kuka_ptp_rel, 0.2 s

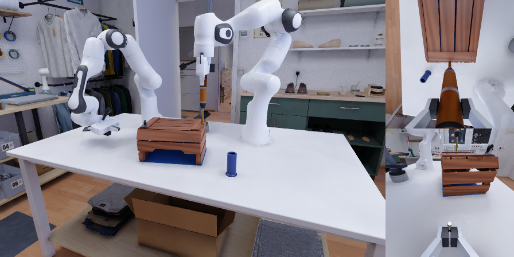R joints -29 27 2 139 54 85 12, 401 -354 93, -12 97 -22, 99 13 0, 2. L joints 41 -32 -8 145 -4 65 -40, 382 153 365, 2 -2 -100, -97 -23 -2, 31. Camera 1372 523 468, -88 -38 -29, -39 92 -1

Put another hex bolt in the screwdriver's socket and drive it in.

R: PTP_REL {A1 2.07, A2 2.35, A3 3.28, A4 -1.62, A5 3.04, A6 1.13, A7 0.55}
R: GRIP(3.3)
L: GRIP(0.0)
